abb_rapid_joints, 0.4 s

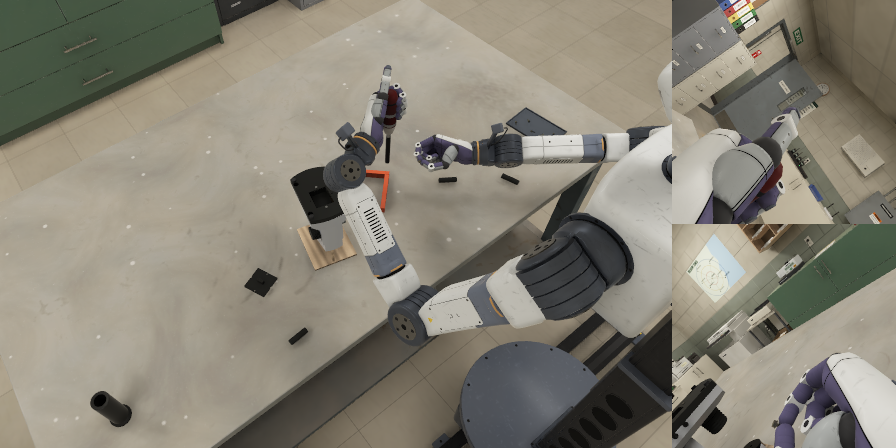R joints 29 31 -58 96 16 -5 105, 554 44 162, 7 98 -19, 100 -6 7, 0, tips 17 41 106, 19 54 107, 7 43 68, -10 42 60, -21 40 54. L joints 28 17 -2 101 104 -65 38, 534 90 422, -34 -93 16, -94 33 -11, 0, tips 66 -95 79, 22 -42 80, 5 -41 77, -12 -37 73, -29 -47 75. Torso joints 721. Base. Camera -72 686 1165, 49 -30 -81, -59 -80 -6
T_ROB_R: MoveAbsJ [29.5,30.7,-57.7,96.1,16.1,-5.2,105.0], vmax, fine, tool0;
T_ROB_R: g_MoveTo 0.0;
T_ROB_R: Set_thumb [17.4,40.8,105.5];
T_ROB_R: Set_index [18.9,53.8,107.3];
T_ROB_R: Set_middle [6.5,43.4,68.0];
T_ROB_R: Set_ring [-9.8,41.6,59.9];
T_ROB_R: Set_little [-21.4,39.9,54.4];
T_ROB_L: MoveAbsJ [27.9,16.7,-1.7,101.3,104.2,-64.8,37.7], vmax, fine, tool0;
T_ROB_L: g_MoveTo 0.0;
T_ROB_L: Set_thumb [65.9,-95.2,78.9];
T_ROB_L: Set_index [21.6,-41.9,79.5];
T_ROB_L: Set_middle [5.0,-40.8,77.5];
T_ROB_L: Set_ring [-11.6,-37.4,72.9];
T_ROB_L: Set_little [-28.9,-46.9,75.2];
Set_torso [721.0];
Set_base [0.0,0.0,0.0];

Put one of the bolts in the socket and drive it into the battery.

T_ROB_R: MoveAbsJ [29.5,18.2,-58.0,81.6,14.4,14.1,110.5], vmax, fine, tool0;
T_ROB_R: Set_thumb [17.5,42.1,104.7];
T_ROB_R: Set_index [19.2,52.1,106.3];
T_ROB_R: Set_middle [6.5,43.5,68.3];
T_ROB_R: Set_ring [-9.8,41.7,60.0];
T_ROB_R: Set_little [-21.2,39.9,54.5];
T_ROB_L: MoveAbsJ [28.2,16.9,-1.7,101.5,104.1,-64.8,38.1], vmax, fine, tool0;
T_ROB_L: Set_thumb [63.6,-95.9,79.6];
T_ROB_L: Set_index [21.6,-41.3,75.9];
T_ROB_L: Set_middle [5.0,-41.3,71.7];
T_ROB_L: Set_ring [-12.0,-38.1,68.4];
T_ROB_L: Set_little [-29.0,-46.7,73.6];
Set_torso [718.8];
